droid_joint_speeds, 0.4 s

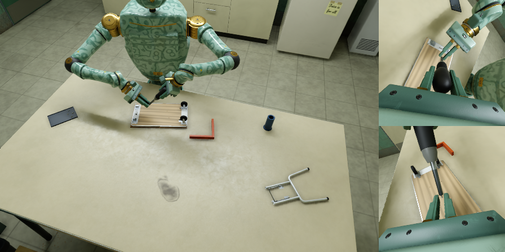R joints 71 44 -76 118 -123 50 -19, 472 -19 854, 20 74 -64, 97 -26 0, 12. L joints 92 40 -72 99 138 -90 8, 498 73 961, -16 -61 -78, -94 -15 31, 34. Torso joints 231. Base. Camera 1477 246 1854, -65 -2 -76, -4 100 1

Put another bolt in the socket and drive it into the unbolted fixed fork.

[0.01, 0.03, 0.01, 0.02, 0.02, 0.00, -0.01, 0.89, 0.05, 0.04, 0.01, -0.02, 0.08, -0.07, 0.00, 0.78, 0.000, 0.000, 0.000, 0.000]
